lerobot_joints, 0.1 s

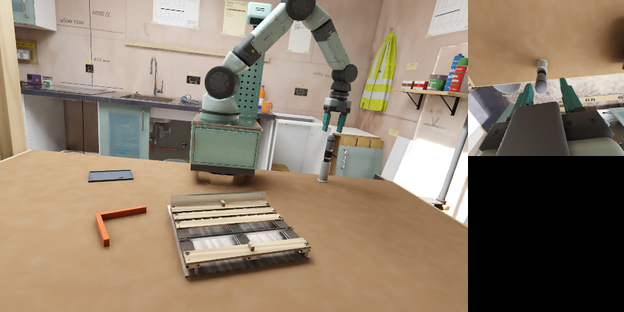R joints -77 33 23 104 -16 46 103, -37 444 1002, -1 -1 -100, 9 -100 0, 54. Camera 1062 -43 1160, -96 8 -27, 5 99 11
{"j1.pos": -76.9, "j2.pos": 33.5, "j3.pos": 23.1, "j4.pos": 104.4, "j5.pos": -16.4, "j6.pos": 45.6, "j7.pos": 103.2, "grip.pos": 58}

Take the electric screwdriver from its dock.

{"j1.pos": -79.8, "j2.pos": 35.2, "j3.pos": 22.8, "j4.pos": 101.3, "j5.pos": -17.6, "j6.pos": 46.9, "j7.pos": 103.9, "grip.pos": 58}
